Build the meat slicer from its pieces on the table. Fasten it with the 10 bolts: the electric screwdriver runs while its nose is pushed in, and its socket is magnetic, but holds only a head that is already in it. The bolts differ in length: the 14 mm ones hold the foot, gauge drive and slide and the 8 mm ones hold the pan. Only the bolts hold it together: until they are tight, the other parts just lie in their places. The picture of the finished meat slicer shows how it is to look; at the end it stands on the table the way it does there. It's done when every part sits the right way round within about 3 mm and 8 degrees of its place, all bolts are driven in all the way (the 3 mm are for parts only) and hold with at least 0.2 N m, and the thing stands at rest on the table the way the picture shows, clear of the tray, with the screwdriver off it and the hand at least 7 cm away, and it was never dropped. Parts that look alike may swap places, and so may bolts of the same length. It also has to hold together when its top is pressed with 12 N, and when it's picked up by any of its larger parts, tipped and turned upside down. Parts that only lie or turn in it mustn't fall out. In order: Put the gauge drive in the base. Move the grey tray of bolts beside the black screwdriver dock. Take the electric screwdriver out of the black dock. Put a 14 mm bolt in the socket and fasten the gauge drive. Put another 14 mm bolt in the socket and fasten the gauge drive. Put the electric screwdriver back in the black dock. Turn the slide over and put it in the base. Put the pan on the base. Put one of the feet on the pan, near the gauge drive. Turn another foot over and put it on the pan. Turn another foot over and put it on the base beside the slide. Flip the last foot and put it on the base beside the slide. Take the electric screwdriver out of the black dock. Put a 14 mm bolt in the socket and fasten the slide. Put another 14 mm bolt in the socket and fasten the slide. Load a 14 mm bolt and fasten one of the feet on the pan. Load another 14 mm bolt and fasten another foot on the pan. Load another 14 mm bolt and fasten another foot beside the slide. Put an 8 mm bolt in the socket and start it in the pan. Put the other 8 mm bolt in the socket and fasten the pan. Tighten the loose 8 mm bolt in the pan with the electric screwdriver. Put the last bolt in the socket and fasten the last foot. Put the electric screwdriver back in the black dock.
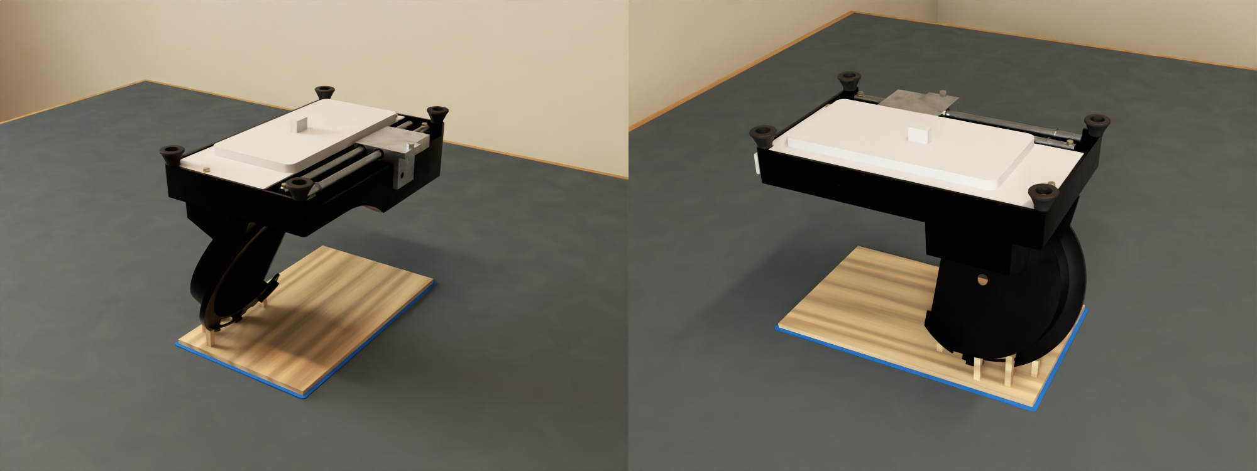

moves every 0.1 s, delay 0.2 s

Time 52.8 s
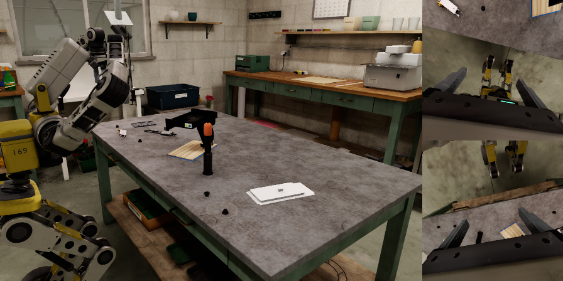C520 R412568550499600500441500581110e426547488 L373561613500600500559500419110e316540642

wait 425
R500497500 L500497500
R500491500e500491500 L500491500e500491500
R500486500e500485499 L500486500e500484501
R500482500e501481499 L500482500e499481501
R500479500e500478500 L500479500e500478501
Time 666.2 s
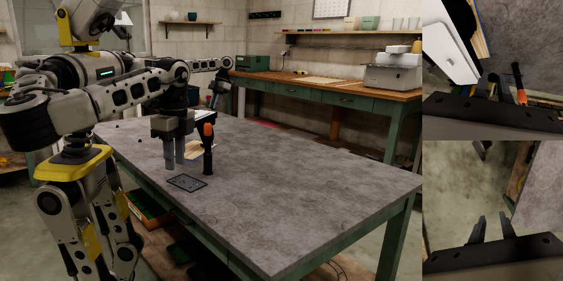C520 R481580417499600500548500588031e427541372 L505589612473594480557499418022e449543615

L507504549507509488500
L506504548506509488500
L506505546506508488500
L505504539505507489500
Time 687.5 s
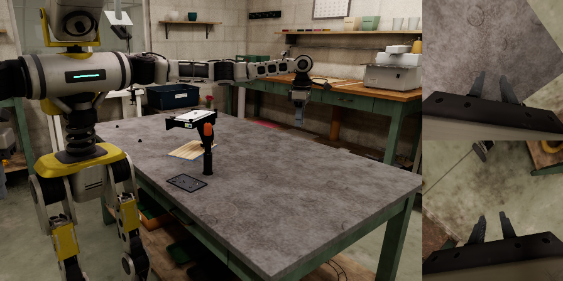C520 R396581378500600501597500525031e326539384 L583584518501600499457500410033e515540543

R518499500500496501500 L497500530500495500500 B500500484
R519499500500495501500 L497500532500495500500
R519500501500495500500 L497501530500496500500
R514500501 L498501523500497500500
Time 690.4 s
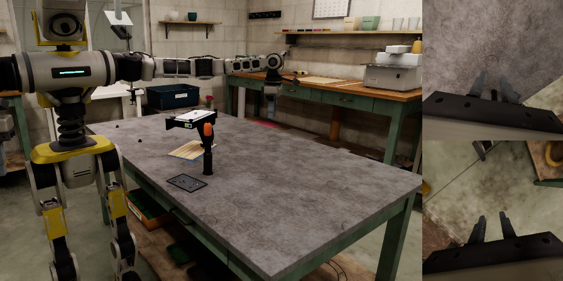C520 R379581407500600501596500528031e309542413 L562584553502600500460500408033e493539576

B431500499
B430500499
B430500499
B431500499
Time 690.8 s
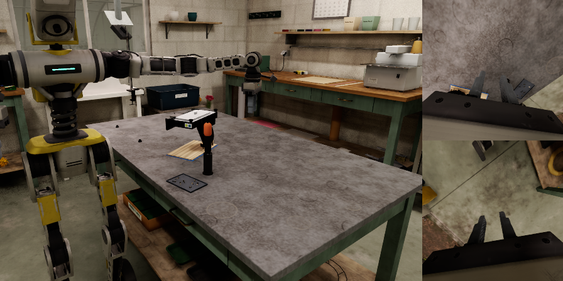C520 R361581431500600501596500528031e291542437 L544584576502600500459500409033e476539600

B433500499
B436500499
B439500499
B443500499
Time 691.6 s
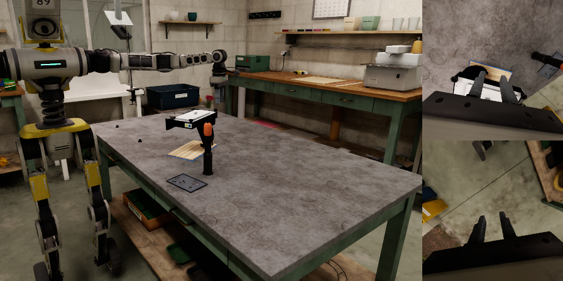C520 R327580476500600501596500527031e257542483 L511584621502600499458500409033e443539645

L500501499 B473500500
L500500500 B480500500
B488500500
B495500500
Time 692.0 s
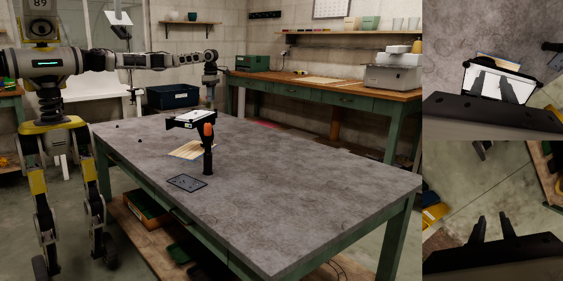C520 R318580489500600501596500527031e248542496 L502584633502600499458500409033e434539657

R502501499 L501501500500499500500 B499500503
R504501500 L500501504 B500500507
R506500501500498500500 L499500510500498500500 B500500513
R508499501 L498500514500498500500 B500500519
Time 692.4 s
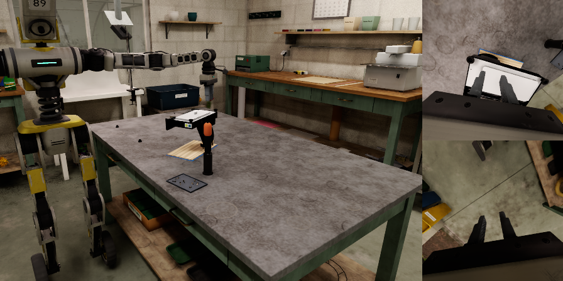C520 R316581492500600501596500528031e247542498 L500584636502600499459500409033e432539660

R509500500500498500500 L498500515500498500500 B500500524
R510500501500498500500 L497500516500498500500 B500500529
R509500502500497500500 L496500515500498500500 B500500534
R509500502 L496500515500497500500 B500500539
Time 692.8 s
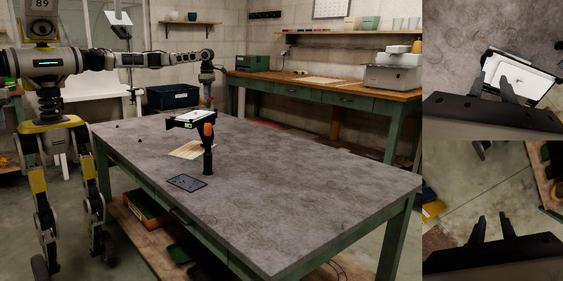C520 R326581492500600501594500535031e256542494 L498584652502600500467500406033e427538670

R509500502500498500500 L496500514 B500500543
R509500502500498500500 L495500514500498500500 B500500548
R509500503500498500500 L494500513500498500500 B500500553
R508500503500498500500 L494500513500498500500 B500500557
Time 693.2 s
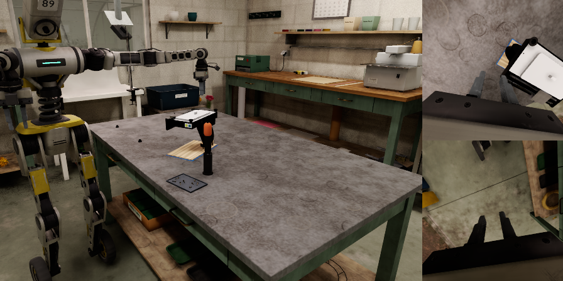C520 R344581496499600501587500549031e275543488 L489584680502600500481500402033e416536687

R508500503500498500500 L495500512500498500500 B500500560
R507500503500498500500 L494500510500498500500 B500500564
R506500504500498500500 L493500510500498500500 B500500568
R505499504500498499500 L493500509 B500501571
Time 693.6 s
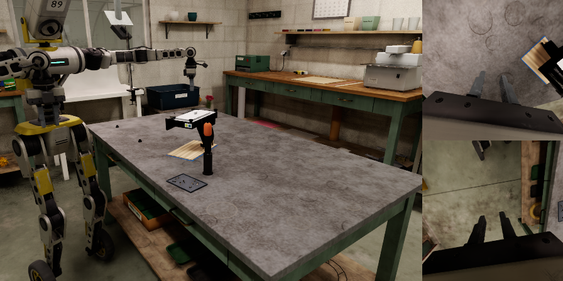C520 R367581505499600501575500566031e301543484 L471584715502600501501501400033e398534707

R505499504 L494499508499499500500 B500501573
R505500504499499500500 L494500506499498500500 B500500576
R504500503499499500500 L493500505 B500499578
R502500502500499500500 L493500504 B500500580
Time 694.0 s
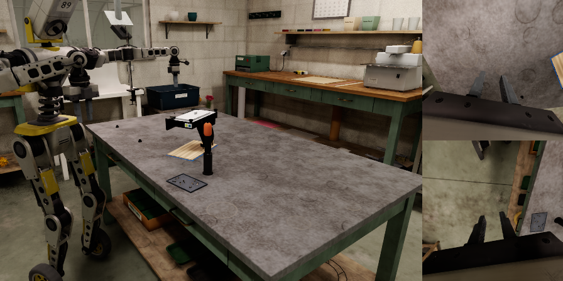C520 R390580523499600501557500582031e331543486 L441584751502600500525500403033e372532726

R502500502 L495500503500499500500 B500500582
R502500504500499500500 L496500504 B500500583
R502500503 L496500503 B500500584
R501500501 L497499501 B500500584
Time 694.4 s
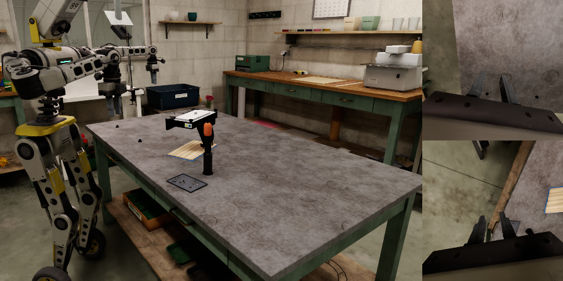C520 R410580546499600500534500594031e362543496 L400584780502600501550500413033e340531737

L498500501500499501500 B500500584
R500500500 L499500500 B500500584
B500500584
B500500583
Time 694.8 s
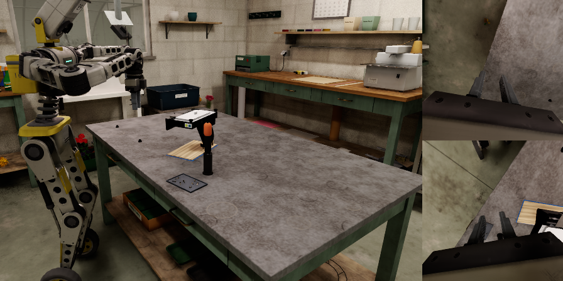C520 R424580575499600500508500600031e391543514 L351584798501600501571500430033e305531741

R499500499 L501500500 B500500581
R500500498 L503500500500501500500 B500500580
R500500497 L505500500 B500500578
R500500497 L505499500 B500500576
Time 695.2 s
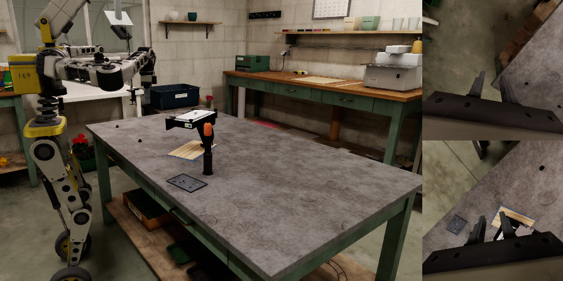C520 R429580605499600499482500598031e412543538 L302584802501600501587500451033e273531735

R500500496500501500500 L506499501500501500500 B500500573
R500500495 L507500501 B500500570
R501500495500501500500 L508501502500501500500 B500500567
R501500495501502500500 L509500503500502500500 B500500564
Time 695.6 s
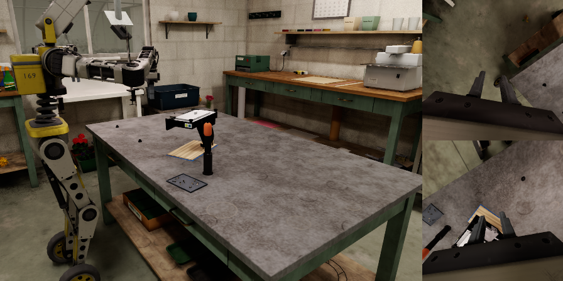C520 R427580632499600499460500592031e426543562 L260584795501600501596500471033e245532724

R502500494 L509500503 B500500560
R502500494500501500500 L509500504500501500500 B500500556
R502500494500502500500 L510500505500502500500 B500500552
R503500493500502500500 L511500505500502501500 B500500548
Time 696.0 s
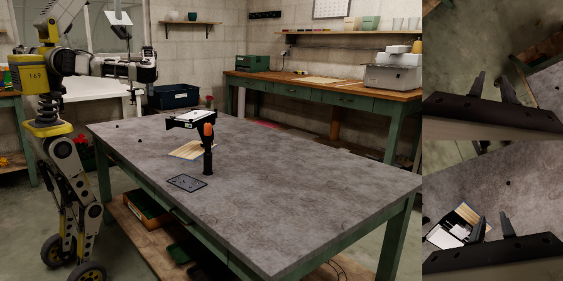C520 R421580652499600500444500583031e434543583 L228584783500600501599500489033e226533710

R503500492500502500500 L512500506500502501500 B500500543
R504500492500502500500 L512499507500502500500 B500500538
R505500492500502500500 L512500508500502500500 B500500533
R504500492500502500500 L512500508500502500500 B500500528
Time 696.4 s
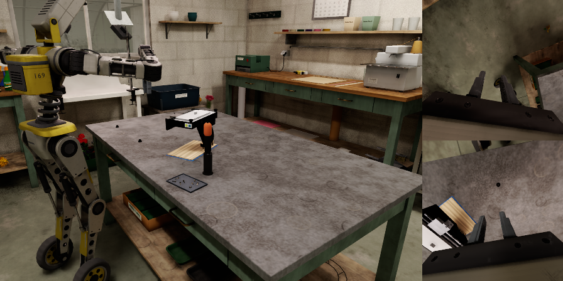C520 R415580665499600499435500576031e437543599 L207584772500600501600500501033e214535699

R504500492500502500500 L513500508500502500500 B500500523
R505500492500502500500 L512500508500502500500 B500500518
R505500492500502500500 L513500509500503500500 B500500512
R505500492500503500500 L513500509500503500500 B500500507
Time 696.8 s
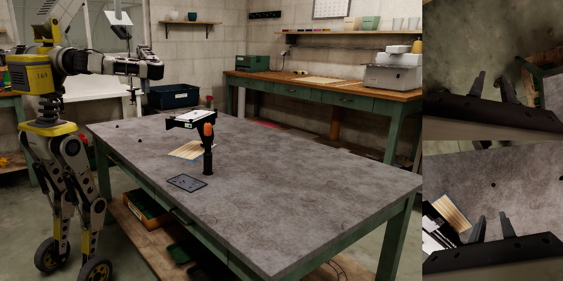C520 R412580671499600499430500572031e438543606 L198584766500600501600500507033e209537694

R505500492500503500500 L513500509500502500500
R505500492500502500500 L511500508500502500500
R503500494 L509500506
R502500496500501500500 L506500504500501500500
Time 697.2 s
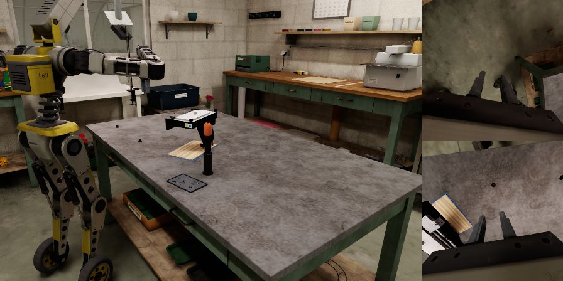C520 R413580670500600500431500573031e439543605 L200584767500600501600500505033e210539695

hold
L500500500
hold
hold
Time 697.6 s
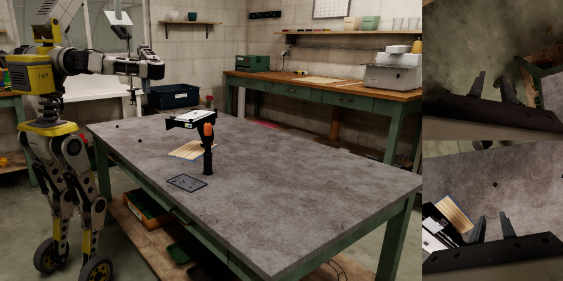C520 R414580668499600500433500574031e439543603 L203584769500600501600500504033e212539697

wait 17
L501500500
L505501501
L511503502
L521507504
L530510506
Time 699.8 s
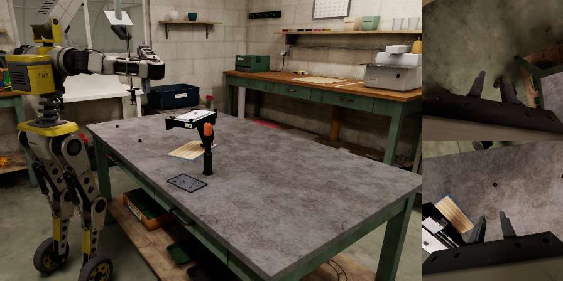C520 R414580668500600500433500574031e439543603 L203584769500600501600500504033e212539697

L537511507
L541512507
L544513506
L544513505
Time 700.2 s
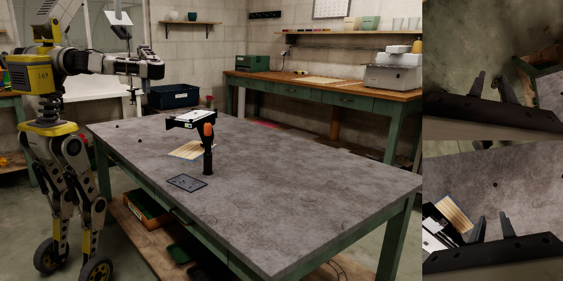C520 R414580668500600500433500574031e439543603 L216588771500600501600500504033e214542699

L544513503
L544514501500500500503
L543514500
L543514499500500500496
